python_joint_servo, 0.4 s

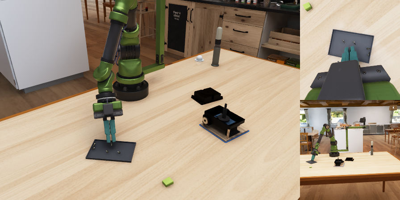R joints 28 26 -29 135 -56 -32 54, 275 -294 33, 50 -27 -82, -47 -88 1, 6. Camera 875 -647 553, -66 58 -48, 66 75 0
arm.servo_j([0.496, 0.456, -0.501, 2.357, -0.979, -0.555, 0.948])
arm.gripper.move(0.006)

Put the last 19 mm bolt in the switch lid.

arm.servo_j([0.451, 0.375, -0.490, 2.348, -1.256, -0.465, 0.981])
arm.gripper.move(0.004)
